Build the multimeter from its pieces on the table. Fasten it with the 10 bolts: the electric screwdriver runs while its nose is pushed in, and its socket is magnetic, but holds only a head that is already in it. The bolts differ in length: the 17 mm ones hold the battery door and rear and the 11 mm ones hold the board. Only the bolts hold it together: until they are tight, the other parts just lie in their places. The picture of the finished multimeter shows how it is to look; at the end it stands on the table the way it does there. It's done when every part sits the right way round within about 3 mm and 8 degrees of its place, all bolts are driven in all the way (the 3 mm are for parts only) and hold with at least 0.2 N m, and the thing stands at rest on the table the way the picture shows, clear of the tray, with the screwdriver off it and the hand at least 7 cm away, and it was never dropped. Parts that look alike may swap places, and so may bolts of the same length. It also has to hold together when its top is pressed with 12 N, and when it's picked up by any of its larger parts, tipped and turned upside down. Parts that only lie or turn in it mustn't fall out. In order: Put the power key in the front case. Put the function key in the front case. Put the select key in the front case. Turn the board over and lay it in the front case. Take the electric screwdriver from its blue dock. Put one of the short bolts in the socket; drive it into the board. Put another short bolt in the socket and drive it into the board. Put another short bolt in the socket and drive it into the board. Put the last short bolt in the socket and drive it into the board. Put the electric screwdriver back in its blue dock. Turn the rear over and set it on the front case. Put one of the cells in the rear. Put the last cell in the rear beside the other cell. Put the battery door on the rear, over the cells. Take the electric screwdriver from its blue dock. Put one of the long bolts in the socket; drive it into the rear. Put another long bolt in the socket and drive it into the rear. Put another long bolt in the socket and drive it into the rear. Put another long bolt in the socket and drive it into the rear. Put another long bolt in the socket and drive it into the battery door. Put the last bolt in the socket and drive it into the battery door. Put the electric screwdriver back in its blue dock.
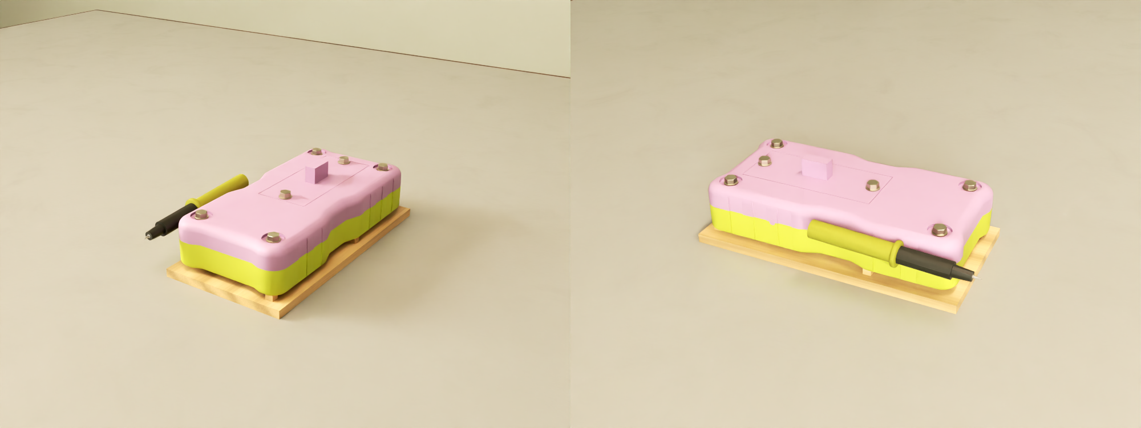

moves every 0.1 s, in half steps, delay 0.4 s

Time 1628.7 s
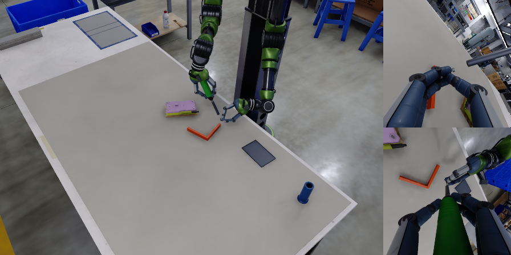C546 R523745544542589483591458505016t500483645i512515646m488517646e529692640 L543781540418531453445434551000t500501642i512500643m488500644e604707610

R507512501
hold
hold
hold
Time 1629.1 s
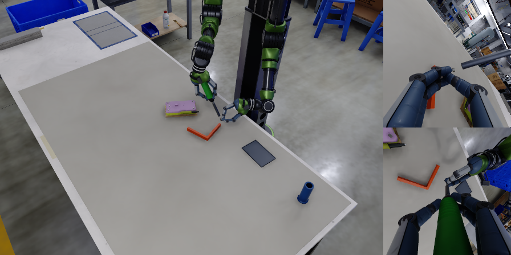C546 R525749544542589483591458505016t500483645i512515646m488517646e529692640 L543781540418531453445434551000t500501642i512500643m488500644e604707610

hold
hold
hold
hold
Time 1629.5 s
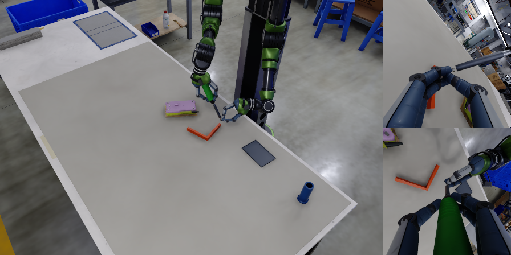C546 R526750544542589483591458505016t500483645i512515646m488517646e529692640 L543781540418531453445434551000t500501642i512500643m488500644e604707610

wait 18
R503498505
R505498507
R506500505
R505500504
R503500502
R503500502
R502500504507516498500
R502500504515536494500
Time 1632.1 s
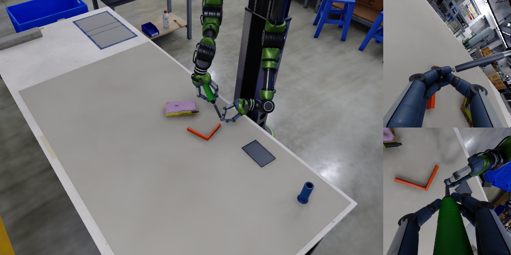C546 R527750544542589483591458505016t500483645i512515646m488517646e530692641 L543781540418531453445434551000t500501642i512500643m488500644e604707610

R501500506523554490500m500479491
R500500503527560488500i500485494 L500496503
R500500503527560488500t500522490
R503498500526554490500
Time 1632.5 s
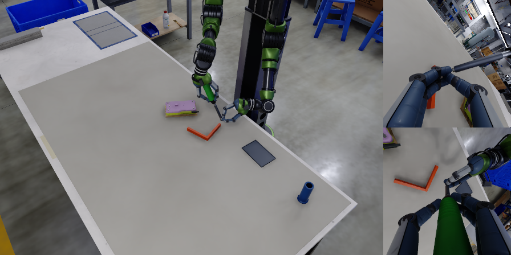C546 R527751544542589482589456492016t500483645i512515646m488517646e530691639 L543781540418531453445434551000t500501642i512500643m488500644e604707609

R504496501512526497500
R503496502495486503500
R501496506480454510500i500486494
R498496506473440512500
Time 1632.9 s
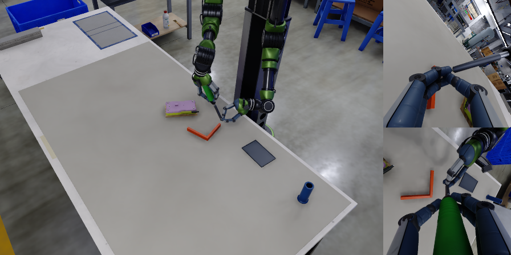C546 R527751544542589481579454459016t500483645i512515646m488517646e529687633 L543781540418531453445434551000t500501642i512500644m488500644e604707610

R499496504471438511500
R496498502471438511500
R497498500471438511500
R498498499470438512500
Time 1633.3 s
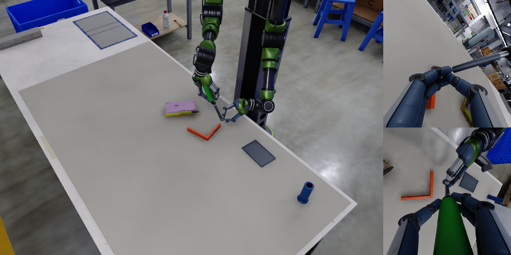C546 R527751544542589482586455475016t500483645i512515646m488517646e529689636 L543781540418531453445434551000t500501642i512500643m488501644e604707610

R501496498470438512500
R502494501470438512500
R503494502474442510500
R502496504475448509500
